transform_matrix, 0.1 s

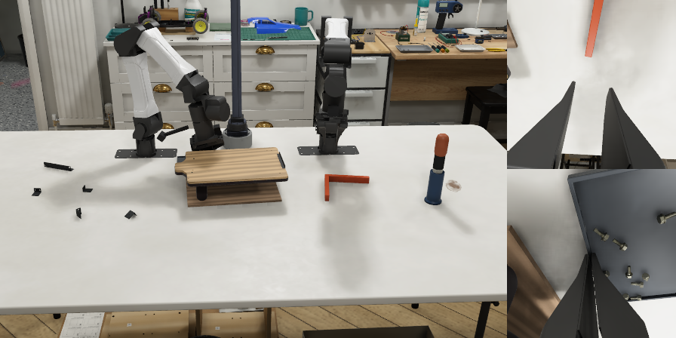R 189 -125 16, 2 20 -98, -100 -8 -4, 3. L 348 252 163, 18 -3 -98, 17 98 0, 30. Camera 1876 -40 835, -90 5 -44, 5 100 0
right matrix: 0.083 -0.996 0.019 0.189 -0.976 -0.077 0.203 -0.125 -0.201 -0.035 -0.979 0.016; gripper: 0.003
left matrix: -0.968 0.173 0.182 0.348 0.169 0.985 -0.035 0.252 -0.185 -0.003 -0.983 0.163; gripper: 0.030

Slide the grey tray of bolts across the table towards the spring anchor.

right matrix: 0.105 -0.994 0.010 0.192 -0.974 -0.101 0.205 -0.142 -0.203 -0.031 -0.979 0.016; gripper: 0.000
left matrix: -0.968 0.174 0.182 0.347 0.170 0.985 -0.034 0.252 -0.185 -0.002 -0.983 0.163
